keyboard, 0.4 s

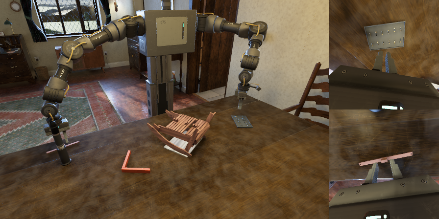R -575 621 814, 0 100 0, -81 0 -58, 34. L 475 550 1059, 0 100 0, -40 0 -92, 10. Base. Camera 657, -1 47 88, 100 2 0

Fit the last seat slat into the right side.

R> f3
